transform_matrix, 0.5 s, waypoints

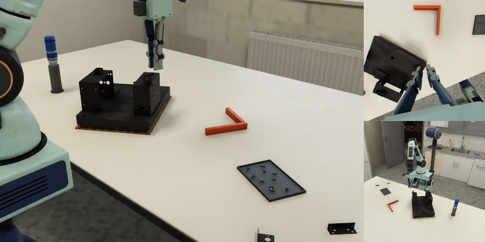R 500 96 215, 1 0 -100, -21 -98 0, 15. Base. Camera -203 -670 514, 66 62 -42, 69 -73 0
matrix: 0.978 -0.210 0.006 0.500 -0.210 -0.978 -0.002 0.096 0.006 0.001 -1.000 0.215; gripper: 0.015
base: 0.000 0.000 0.000

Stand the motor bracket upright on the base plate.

matrix: 0.978 -0.209 0.002 0.508 -0.209 -0.978 -0.001 0.131 0.002 0.000 -1.000 0.180
